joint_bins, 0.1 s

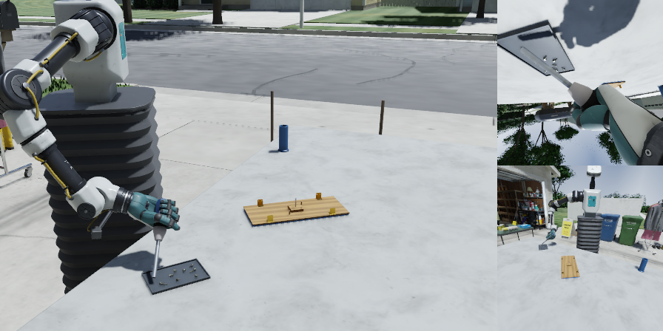R joints -59 63 89 -114 -40 37, 251 -492 133, 89 -42 18, 38 48 -79, 0, tips 36 63 103, 19 36 70, 5 34 70, -9 31 64, -22 30 63. Torso joints 430. Base. Camera 341 -1617 692, 7 93 -35, 100 -8 -1

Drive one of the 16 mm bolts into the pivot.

127 129 127 135 120 137 0 128 128 128 128 128 128 128 128 128 128 128 128 128 128 128 128 128 128 128
